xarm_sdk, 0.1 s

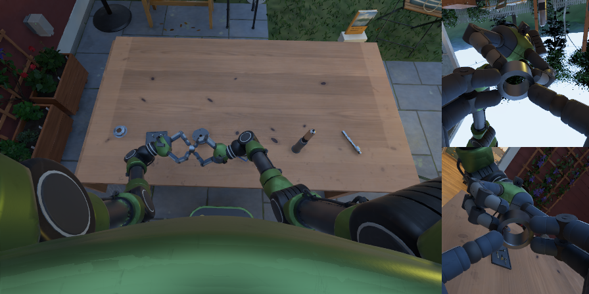R 399 128 209, 12 99 7, 72 -13 69, 24, tips 0 -20 128, 12 21 130, -12 21 131. L 400 140 210, -7 -100 1, 97 -7 24, 24, tips 0 20 128, 12 -21 131, -12 -20 131. Base. Camera 89 3 1045, 36 1 -93, 3 -100 0
right.set_servo_cartesian([398.9, 127.6, 208.7, 84.5, -46.5, 177.2])
right.set_gripper_position(160)
right.move_thumb(0.0, -19.8, 127.6)
right.move_index(11.5, 21.0, 130.4)
right.move_middle(-11.5, 21.1, 130.8)
left.set_servo_cartesian([399.8, 140.2, 210.4, 87.1, 76.2, -6.9])
left.set_gripper_position(161)
left.move_thumb(0.0, 20.0, 127.5)
left.move_index(11.5, -21.5, 130.8)
left.move_middle(-11.5, -20.3, 131.3)
base.move(0.0, 0.0, 0.0)

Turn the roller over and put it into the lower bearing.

right.set_servo_cartesian([397.9, 127.1, 208.0, 84.5, -46.5, 177.1])
right.set_gripper_position(59)
right.move_thumb(0.0, -12.5, 124.1)
right.move_index(11.5, 13.6, 127.5)
right.move_middle(-11.5, 12.5, 126.8)
left.set_servo_cartesian([400.6, 148.7, 210.7, 87.1, 76.0, -6.9])
left.set_gripper_position(177)
left.move_thumb(0.0, 21.9, 127.6)
left.move_index(11.5, -23.4, 130.8)
left.move_middle(-11.5, -22.8, 131.2)
base.move(0.0, -0.1, 0.0)
